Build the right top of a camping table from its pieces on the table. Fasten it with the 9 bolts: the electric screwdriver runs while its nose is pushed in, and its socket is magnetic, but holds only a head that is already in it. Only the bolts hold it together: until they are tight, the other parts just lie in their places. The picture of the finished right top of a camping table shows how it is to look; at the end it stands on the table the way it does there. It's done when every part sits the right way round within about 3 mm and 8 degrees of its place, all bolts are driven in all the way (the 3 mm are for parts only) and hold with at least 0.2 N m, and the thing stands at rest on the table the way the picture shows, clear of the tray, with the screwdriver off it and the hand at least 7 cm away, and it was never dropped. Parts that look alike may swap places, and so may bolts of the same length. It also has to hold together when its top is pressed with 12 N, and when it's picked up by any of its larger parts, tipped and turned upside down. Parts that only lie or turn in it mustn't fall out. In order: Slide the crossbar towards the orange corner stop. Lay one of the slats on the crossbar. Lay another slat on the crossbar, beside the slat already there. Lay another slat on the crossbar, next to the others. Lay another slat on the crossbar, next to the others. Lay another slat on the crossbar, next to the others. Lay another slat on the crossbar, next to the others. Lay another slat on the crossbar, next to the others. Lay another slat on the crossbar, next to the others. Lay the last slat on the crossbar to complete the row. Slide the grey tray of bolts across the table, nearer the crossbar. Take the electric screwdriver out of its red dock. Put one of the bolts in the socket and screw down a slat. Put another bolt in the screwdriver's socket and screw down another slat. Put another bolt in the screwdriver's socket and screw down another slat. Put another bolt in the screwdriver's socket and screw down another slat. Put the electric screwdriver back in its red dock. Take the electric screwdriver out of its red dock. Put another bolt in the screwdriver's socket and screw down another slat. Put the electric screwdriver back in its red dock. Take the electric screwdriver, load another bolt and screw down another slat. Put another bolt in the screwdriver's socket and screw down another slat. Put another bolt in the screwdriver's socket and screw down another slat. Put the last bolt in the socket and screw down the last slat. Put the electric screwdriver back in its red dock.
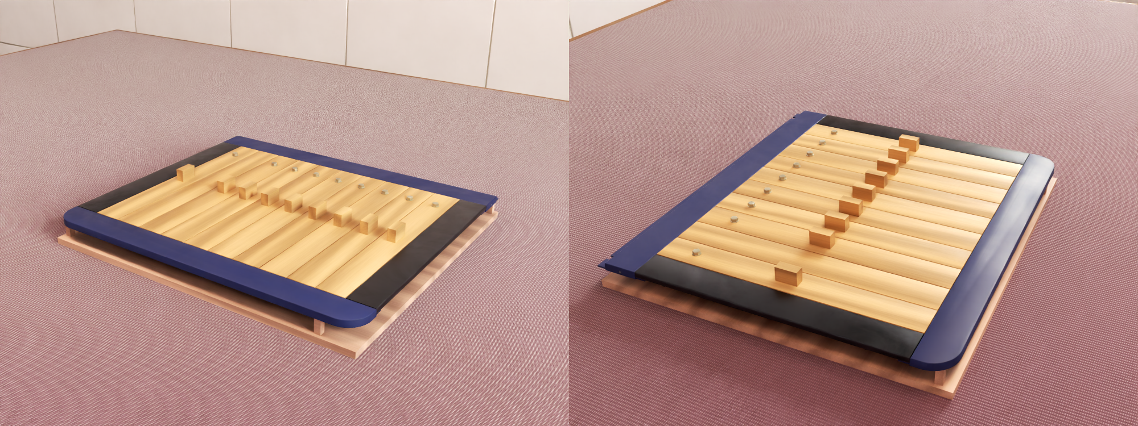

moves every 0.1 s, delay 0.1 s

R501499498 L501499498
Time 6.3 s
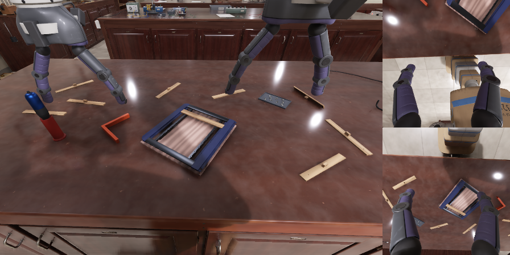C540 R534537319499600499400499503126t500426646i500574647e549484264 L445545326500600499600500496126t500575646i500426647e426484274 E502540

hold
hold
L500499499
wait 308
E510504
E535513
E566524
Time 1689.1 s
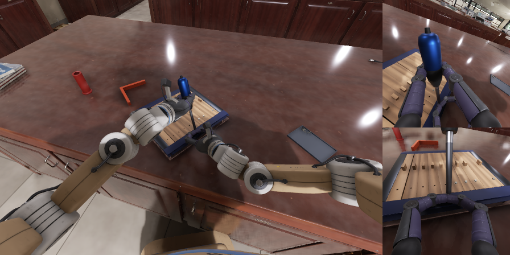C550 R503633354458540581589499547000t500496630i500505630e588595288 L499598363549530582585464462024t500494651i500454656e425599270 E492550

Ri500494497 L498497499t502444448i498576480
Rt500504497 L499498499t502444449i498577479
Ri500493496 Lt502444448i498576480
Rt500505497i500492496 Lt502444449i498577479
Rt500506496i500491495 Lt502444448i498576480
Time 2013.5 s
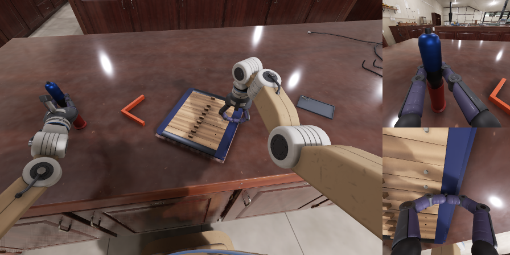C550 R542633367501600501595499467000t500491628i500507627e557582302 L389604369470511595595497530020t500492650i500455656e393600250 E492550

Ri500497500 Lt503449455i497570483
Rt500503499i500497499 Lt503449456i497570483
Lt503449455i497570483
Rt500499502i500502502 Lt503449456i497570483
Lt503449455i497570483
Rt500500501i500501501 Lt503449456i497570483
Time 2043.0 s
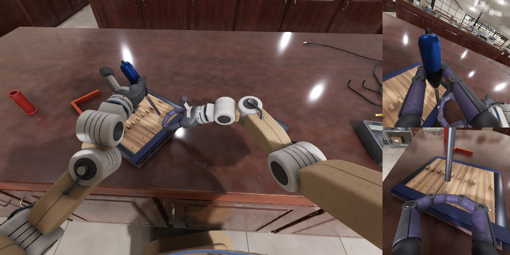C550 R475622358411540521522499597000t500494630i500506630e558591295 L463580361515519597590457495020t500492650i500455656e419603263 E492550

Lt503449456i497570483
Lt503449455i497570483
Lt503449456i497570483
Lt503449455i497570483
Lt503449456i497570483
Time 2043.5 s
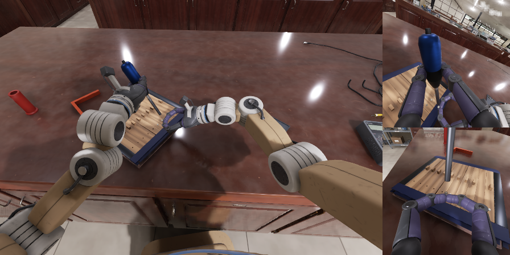C550 R475622358411540521522499597000t500494630i500506630e558591295 L463580361515519597590457495020t500492650i500455656e418603263 E492550

Lt503449455i497570483
Lt503449456i497570483
Lt503449455i497570483
Lt503449456i497570483
Lt503449455i497570483
Lt503449456i497570483
Lt503449455i497570483
Lt503449456i497570483
Lt503449455i497570483
Lt503449456i497570483
Lt503449455i497570483
Lt503449456i497570483
Lt503449455i497570483
Lt503449456i497570483
Lt503449455i497570483
Lt503449456i497570483
Lt503449455i497570483
Lt503449456i497570483
Lt503449455i497570483
Lt503449456i497570483
Lt503449455i497570483
Lt503449456i497570483
Lt503449455i497570483
Lt503449456i497570483
Lt503449455i497570483
Lt503449456i497570483
Lt503449455i497570483
Lt503449456i497570483
Lt503449455i497570483
Lt503449456i497570483
Lt503449455i497570483
Lt503449456i497570483
Lt503449455i497570483
Lt503449456i497570483
Lt503449455i497570483
Lt503449456i497570483
Lt503449455i497570483
Lt503449456i497570483
Lt503449455i497570483
Lt503449456i497570483
Lt503449455i497570483
Lt503449456i497570483
Lt503449455i497570483
Lt503449456i497570483
Lt503449455i497570483
Lt503449456i497570483
Lt503449455i497570483
Lt503449456i497570483
L500499498t503449455i497570483
R500500498 L500500498t503449456i497570483
R500501498 L500502498t503449455i497570483
R500502498 L501504498t503449456i497570483
R500503499 L501505498t503449455i497570483
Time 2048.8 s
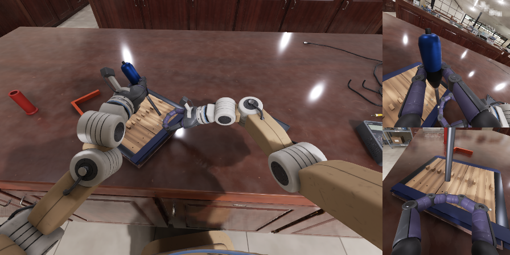C550 R475623358411540521522499597000t500494630i500506630e558591295 L463581361515519597590457495020t500492650i500455656e418603262 E492550

R500504499 L501506498501499500500t503449456i497570483
R500504499 L500508498t503449455i497570483
R500505499 L501508497t503449456i497570483
R500505499 L501510497t503449455i497570483
R500506498 L501509498t503449456i497570483
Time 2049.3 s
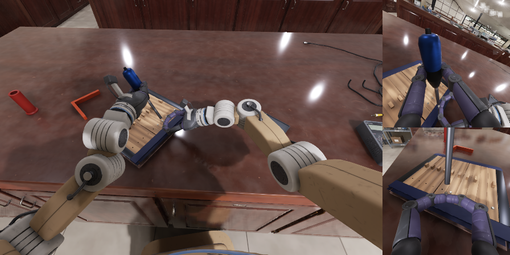C550 R474626358411540521522499598000t500494630i500506630e557591295 L463586361514518597590457495020t500492650i500455656e419605259 E492550

R500507498 L500509498t503449455i497570483
R500507498 L500507498t503449456i497570483
R501507498 L500506499t503449455i497570483
R501506498 L501504499t503449456i497570483
R500504498 L500503499t503449455i497570483
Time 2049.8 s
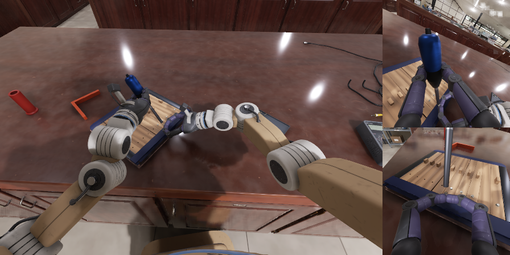C550 R474631358411540521522499598000t500494630i500506630e557590296 L463591361514518597590457495020t500492650i500455656e418606257 E492550

R500502498 L500502498t503449456i497570483
R500501499 Lt503449455i497570483
R501500499 L501499499t503449456i497570483
Lt503449455i497570483
Lt503449456i497570483
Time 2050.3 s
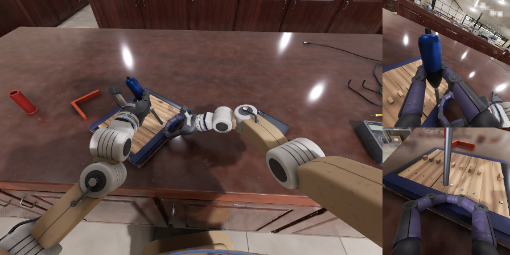C550 R474632359411540521522499597000t500494630i500506630e557590297 L463593361514518597590457495020t500492650i500455656e418606257 E492550

Lt503449455i497570483
R500498498 Lt503449456i497570483
Lt503449455i497570483
Lt503449456i497570483
Lt503449455i497570483
Lt503449456i497570483
Lt503449455i497570483
Lt503449456i497570483
Lt503449455i497570483
Lt503449456i497570483
Lt503449455i497570483
Lt503449456i497570483
Lt503449455i497570483
Lt503449456i497570483
Lt503449455i497570483
Lt503449456i497570483
Lt503449455i497570483
Lt503449456i497570483
Lt503449455i497570483
Lt503449456i497570483
Lt503449455i497570483
Lt503449456i497570483
Lt503449455i497570483
Lt503449456i497570483
Lt503449455i497570483
Lt503449456i497570483
Lt503449455i497570483
Lt503449456i497570483
Lt503449455i497570483
Lt503449456i497570483
Lt503449455i497570483
Lt503449456i497570483
Lt503449455i497570483
Lt503449456i497570483
Lt503449455i497570483
Lt503449456i497570483
Lt503449455i497570483
Lt503449456i497570483
Lt503449455i497570483
Lt503449456i497570483
Lt503449455i497570483
Lt503449456i497570483
Lt503449455i497570483
Lt503449456i497570483
Lt503449455i497570483
Lt503449456i497570483
Lt503449455i497570483
Lt503449456i497570483
Lt503449455i497570483
Lt503449456i497570483
Lt503449455i497570483
Lt503449456i497570483
Lt503449455i497570483
Lt503449456i497570483
Lt503449455i497570483
Lt503449456i497570483
Lt503449455i497570483
Lt503449456i497570483
Lt503449455i497570483
Lt503449456i497570483
Lt503449455i497570483
Lt503449456i497570483
Lt503449455i497570483
Lt503449456i497570483
Lt503449455i497570483
Lt503449456i497570483
Lt503449455i497570483
Lt503449456i497570483
Lt503449455i497570483
Lt503449456i497570483
Lt503449455i497570483
Lt503449456i497570483
Lt503449455i497570483
Lt503449456i497570483
Lt503449455i497570483
Lt503449456i497570483
Lt503449455i497570483
Lt503449456i497570483
Lt503449455i497570483
Lt503449456i497570483
Lt503449455i497570483
Lt503449456i497570483
Lt503449455i497570483
Lt503449456i497570483
Lt503449455i497570483
Lt503449456i497570483
Lt503449455i497570483
Lt503449456i497570483
Lt503449455i497570483
Lt503449456i497570483
Lt503449455i497570483
Lt503449456i497570483
Lt503449455i497570483
Lt503449456i497570483
Lt503449455i497570483
Lt503449456i497570483
Lt503449455i497570483
Lt503449456i497570483
Lt503449455i497570483
Lt503449456i497570483
Lt503449455i497570483
Lt503449456i497570483
Lt503449455i497570483
Lt503449456i497570483
Lt503449455i497570483
Lt503449456i497570483
Lt503449455i497570483
Lt503449456i497570483
Lt503449455i497570483
Lt503449456i497570483
Lt503449455i497570483
Lt503449456i497570483
Lt503449455i497570483
Lt503449456i497570483
Lt503449455i497570483
Lt503449456i497570483
Lt503449455i497570483
Lt503449456i497570483
Lt503449455i497570483
Lt503449456i497570483
Lt503449455i497570483
Lt503449456i497570483
Lt503449455i497570483
Lt503449456i497570483
Lt504449455i497570483
Lt503449456i497570483
L501499498t504449455i497570483
L502501498t503449456i497570483
L503503498t504449455i497570483
L503503498t503449456i497570483
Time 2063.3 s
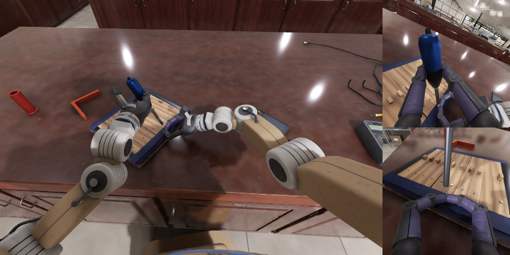C550 R474632359411540521522499597000t500494630i500506630e557590297 L464593361514518597590457495020t500492650i500455656e419607256 E492550

R501497498 L502502498t504449455i497570483
Lt504449456i497570483e497499502
L501500499t504449455i497570483
R500498498 L501500499t504449456i497570483
L502500498t504449455i497570483
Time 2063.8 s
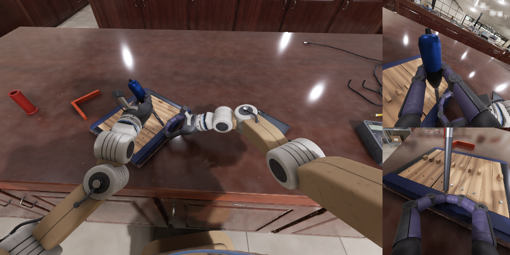C550 R474632358411540521522499597000t500494630i500506630e557590296 L464595361514518597590457495020t500492650i500455656e419607256 E492550

L501500498t504449456i497570483
Lt504449455i497570483
L500499499500500500500t504449456i497570483
L501499499t504449455i497570483
Lt504449456i497570483
Lt504449455i497570483
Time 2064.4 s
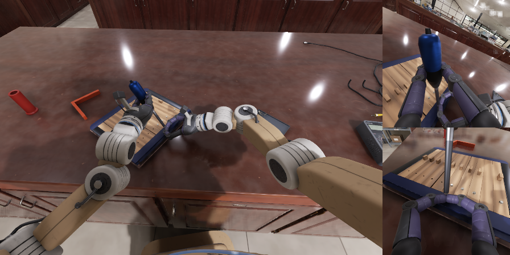C550 R474632358411540521522499597000t500494630i500506630e557590296 L465596360514518597590457495020t500492650i500455656e419607256 E492550

Lt504449456i497570483
Lt504449455i497570483
Lt504449456i497570483
Lt504449455i497570483
Lt504449456i497570483
Lt504449455i497570483
Lt504449456i497570483
Lt504449455i497570483
Lt504449456i497570483
Lt504449455i497570483
Lt504449456i497570483
Lt504449455i497570483
Lt504449456i497570483
Lt504449455i497570483
Lt504449456i497570483
Lt504449455i497570483
Lt504449456i497570483
Lt504449455i497570483
Lt504449456i497570483
Lt504449455i497570483
Lt504449456i497570483
Lt504449455i497570483
Lt504449456i497570483
Lt504449455i497570483
Lt504449456i497570483
Lt504449455i497570483
Lt504449456i497570483
Lt504449455i497570483
Lt504449456i497570483
Lt504449455i497570483
Lt504449456i496570483
Lt504449455i496570483
Lt504449456i496570483
Lt504449455i496570483
Lt504449456i496570483
Lt504449455i496570483
Lt504449456i496570483
L501500498t504449455i496570483
L502502498t504449456i496570483
L503502498t504449455i496570483
L503503498t504449456i496570483
L503504498t504449455i496570483
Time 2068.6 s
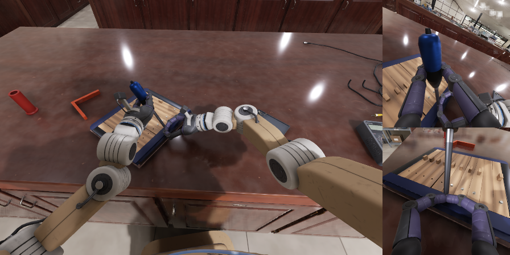C550 R474632359411540521522499597000t500494630i500506630e557590297 L465596360514518597590457495020t500492650i500455656e419607256 E492550

L503504499t504449456i496570483
L503504498t504449455i496570483
Rt500503499 L502503498t504449456i496570483
Ri500493495 L502503498t504449455i496570483
Rt500504498 L502503499t504449456i496570483
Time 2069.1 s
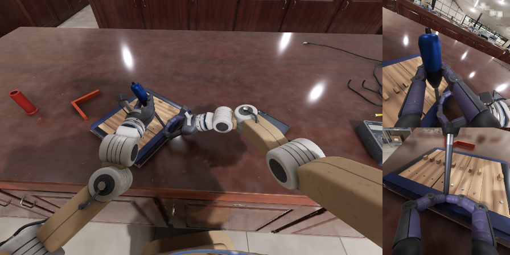C550 R474632358411540521522499598000t500493630i500506630e557590297 L466597361514518597590457495020t500492650i500455656e420607256 E492550

Ri500492494 Lt504449455i496570483
L502501499t504449456i496570483
Rt500503499i500496497 L500499498t504449455i496570483
Rt500504498i500498500 L499497498t504449456i496570483
Lt504449455i496570483
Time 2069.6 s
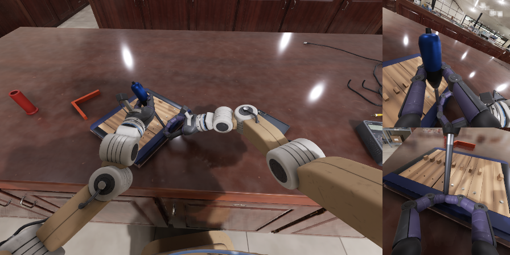C550 R474632358411540521522499598000t500492630i500504628e557590297 L466597361514518597590457495020t500492650i500455656e420607256 E492550

Lt504449456i496570483
Lt504449455i496570483
Lt504449456i496570483
Lt504449455i496570483
Lt504449456i496570483
Lt504449455i496570483
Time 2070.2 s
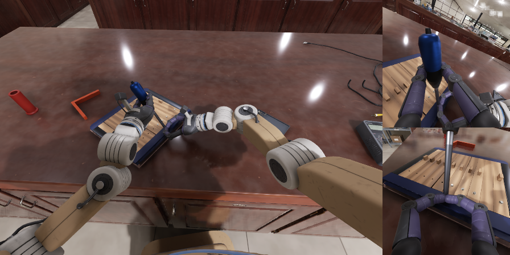C550 R474632358411540521522499598000t500492630i500504629e557590297 L465597361514518597590457495020t500492650i500455656e419607256 E492550

Lt504449456i496570483
Lt504449455i496570483
Lt504449456i496570483
Lt504449455i496570483
Lt504449456i496570483
Lt504449455i496570483
Lt504449456i496570483
Lt504449455i496570483
Lt504449456i496570483
Lt504449455i496570483
Lt504449456i496570483
Lt504449455i496570483
Lt504449456i496570483
Lt504449455i496570483
Lt504449456i496570483
Lt504449455i496570483
Lt504449456i496570483
Lt504449455i496570483
Lt504449456i496570483
Lt504449455i496570483
Lt504449456i496570483
Lt504449455i496570483
Lt504449456i496570483
Lt504449455i496570483
Lt504449456i496570483
Lt504449455i496570483
Lt504449456i496570483
Lt504449455i496570483
Lt504449456i496570483
Lt504449455i496570483
Lt504449456i496570483
Lt504449455i496570483
Lt504449456i496570483
Lt504449455i496570483
Lt504449456i496570483
Lt504449455i496570483
Lt504449456i496570483
Lt504449455i496570483
Lt504449456i496570483
Lt504449455i496570483
Lt504449456i496570483
Lt504449455i496570483
Lt504449456i496570483
Lt504449455i496570483
Lt504449456i496570483
R500499499 Lt504449455i496570483
Rt500501498i500501500 Lt504449456i496570483
Rt500496499i500506501 L501500499t504449455i496570483
Rt500492501i500510502 Lt504449456i496570483
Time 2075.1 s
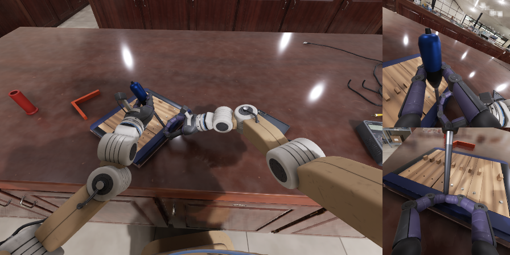C550 R474632359411540521522499598000t500493630i500505629e557590297 L465597361514518597590457495020t500492650i500455656e419607256 E492550

Rt500492501i500510502 Lt504449455i496570483
Ri500506501 Lt504449456i496570483
Lt504449455i496570483
Lt504449456i496570483
Rt500501500 L500498499t504449455i496570483
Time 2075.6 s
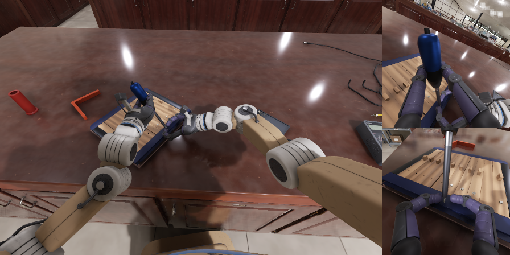C550 R474632359411540521522499597015t500484630i500515630e557590297 L465597360514518597590456495020t500492650i500455656e420607256 E492550

Rt500501500 L499497499t504449456i496570483
L498496500t504449455i496570483
R500498498 L497494500501500501500t504449456i496570483
L497492499501501502500t504449455i496570483
L498491498502502505500t504449456i496570483
R500498498500499501500 L500491497502503507500t504449455i496570483
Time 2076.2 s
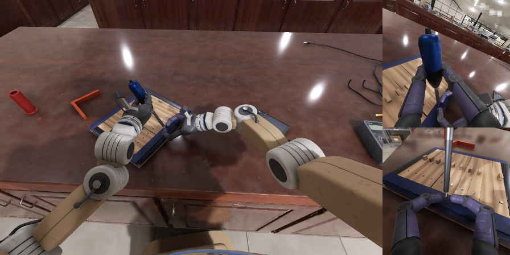C550 R474632359411540521522499597014t500485630i500515630e557590296 L464595361515518597591458494020t500492650i500455656e418607256 E492550

R500497498 L503492496503504509500t504449456i496570483
L506494495504505511500t504449455i496570483e489495504
L508496494504506512500t504449456i496570483
R500497499 L508497494504506513500t504449455i496570483
L507499494504506513500t504449456i496570483
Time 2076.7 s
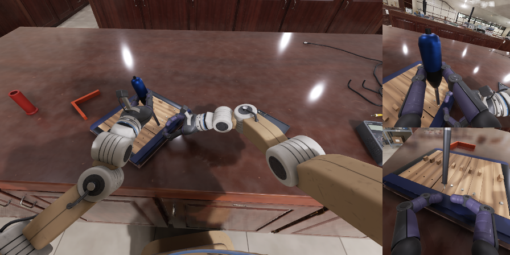C550 R474632359410539520521499598014t500485630i500515630e556589297 L466593359520515597596476484020t500492650i500455656e414605257 E492550

L505499494504505512500t504449455i496570483
L503500494504504510500t504449456i496570483
L502500495503504507500t504449455i496570483
L500501497501502505500t504449456i496570483
L499500498t504449455i496570483
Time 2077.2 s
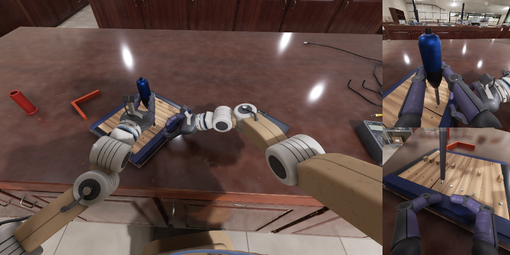C550 R474632359410539520521499598014t500485630i500515630e556588298 L468594357525513596597495476020t500492650i500455656e409604256 E492550

Lt504449456i496570483
Lt504449455i496570483
Lt504449456i496570483
Lt504449455i496570483
Lt504449456i496570483
Lt504449455i496570483
Lt504449456i496570483
Lt504449455i496570483
Lt504449456i496570483
Lt504449455i496570483
Lt504449456i496570483
Lt504449455i496570483
Lt504449456i496570483
Lt504449455i496570483
Lt504449456i496570483
Lt504449455i496570483
Lt504449456i496570483
Lt504449455i496570483
Lt504449456i496570483
Lt504449455i496570483
Lt504449456i496570483
Lt504449455i496570483
Lt504449456i496570483
Lt504449455i496570483
Lt504449456i496570483
Lt504449455i496570483
Lt504449456i496570483
Lt504449455i496570483
Lt504449456i496570483
Lt504449455i496570483
Lt504449456i496570483
Lt504449455i496570483
Lt504449456i496570483
Lt504449455i496570483
Lt504449456i496570483
L500498498t504449455i496570483
L499498498t504449456i496570483
L498498498t504449455i496570483
L498498498t504449456i496570483
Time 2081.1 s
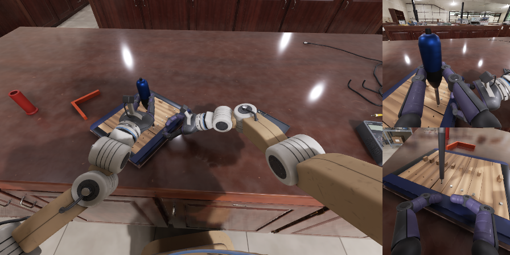C550 R474632359410539520521499598014t500485630i500515630e556588298 L467594356525513596597495476020t500492650i500455656e409604256 E492550

L499499498t504449455i496570483
L500501498t504449456i496570483
L500502499t504449455i496570483
L500502499t504449456i496570483
L500501499t504449455i496570483
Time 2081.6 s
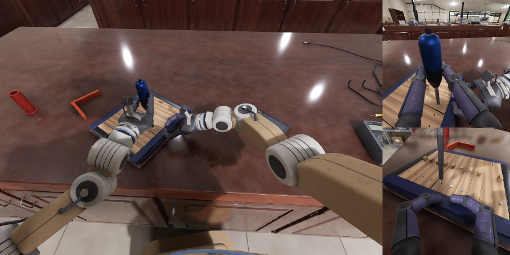C550 R474632359410539520521499598014t500485630i500515630e556588298 L467595356525513596597495476020t500492650i500455656e408605255 E492550

L500501498t504449456i496570483
L500500499t504449455i496570483
L501501499t504449456i496570483
L501500499t504449455i496570483
L501500498t504449456i496570483
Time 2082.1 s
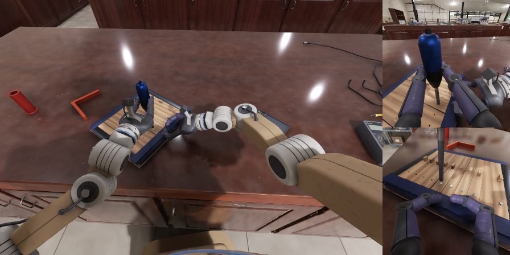C550 R474632359410539520521499598014t500485630i500515630e556588298 L467597356524513596597495476020t500492650i500455656e408605255 E492550

Lt504449455i496570483
L500499499t504449456i496570483
L500499499t504449455i496570483
Lt504449456i496570483
Lt504449455i496570483
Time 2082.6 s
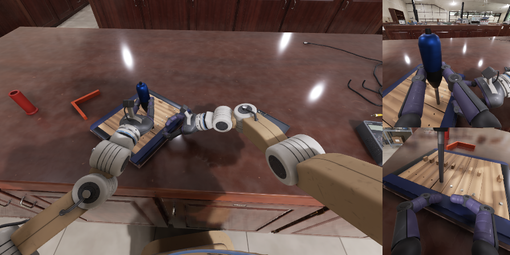C550 R474632359410539520521499598014t500485630i500515630e556588298 L467598356525513596597495476020t500492650i500455656e409605255 E492550

Lt504449456i496570483
Lt504449455i496570483
Lt504449456i496570483
Lt504449455i496570483
Lt504449456i496570483
Lt504449455i496570483
Lt504449456i496570483
Lt504449455i496570483
Lt504449456i496570483
L501500499t504449455i496570483
L501503499t504449456i496570483
L501504499t504449455i496570483
L500505498500501500500t504449456i496570483
Lt504449455i496570483
L500504499t504449456i496570483
